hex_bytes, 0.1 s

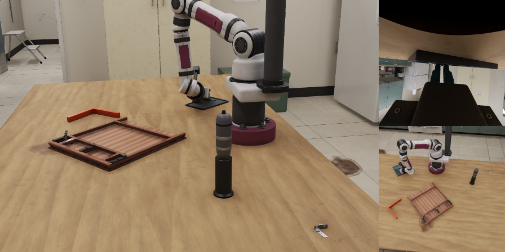R 60 478 1723, 30 42 86, -95 1 33, 6. Camera 1254, -1 33 95, 100 2 0

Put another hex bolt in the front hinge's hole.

7E38007F3800800800F40
